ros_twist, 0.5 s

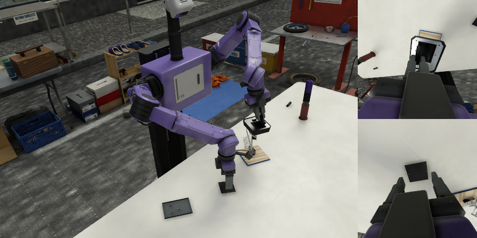R 522 -186 812, 0 0 -100, -80 60 0, 72. L 497 71 993, 10 18 -98, -46 -86 -20, 13. Base. Camera 1079 -856 1700, -65 52 -55, 67 74 -9

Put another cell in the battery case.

right_twist: {linear: {x: 0.000, y: 0.000, z: 0.000}, angular: {x: 0.00, y: 0.00, z: 0.00}}
right_gripper: {position: 0.072}
left_twist: {linear: {x: -0.003, y: 0.000, z: -0.025}, angular: {x: 0.00, y: 0.00, z: 0.00}}
left_gripper: {position: 0.009}
cmd_vel: {linear: {x: 0.000, y: 0.000}, angular: {z: 0.000}}
